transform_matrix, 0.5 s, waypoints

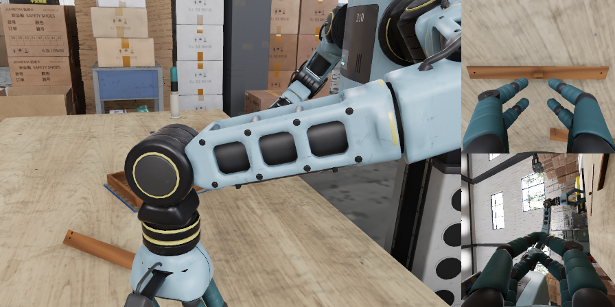R 327 -34 186, 13 93 34, -16 36 -92, 0, tips 19 -3 130, 19 5 131, -19 5 130, -19 -3 130. L 434 467 60, 0 0 -100, 97 -25 0, 30, tips 19 23 131, 19 -23 131, -19 -23 131, -19 23 131. Base. Camera 376 817 411, 0 -95 -32, -100 0 2
right matrix: 0.978 -0.160 0.131 0.327 -0.066 0.360 0.931 -0.034 -0.196 -0.919 0.342 0.186; gripper: 0.000; thumb: 0.019 -0.003 0.130; index: 0.019 0.005 0.131; middle: -0.019 0.005 0.130; ring: -0.019 -0.003 0.130
left matrix: 0.252 0.968 0.003 0.434 0.968 -0.252 -0.001 0.467 0.000 0.003 -1.000 0.060; gripper: 0.030; thumb: 0.019 0.023 0.131; index: 0.019 -0.023 0.131; middle: -0.019 -0.023 0.131; ring: -0.019 0.023 0.131
base: 0.000 0.000 0.000

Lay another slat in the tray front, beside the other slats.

right matrix: 0.978 -0.161 0.131 0.327 -0.065 0.362 0.930 -0.034 -0.198 -0.918 0.344 0.186; thumb: 0.019 0.011 0.122; index: 0.019 -0.017 0.118; middle: -0.019 -0.016 0.118; ring: -0.019 0.017 0.117
left matrix: 0.252 0.968 0.003 0.435 0.968 -0.252 -0.001 0.466 0.000 0.003 -1.000 0.027; gripper: 0.029; thumb: 0.019 0.022 0.131; index: 0.019 -0.022 0.131
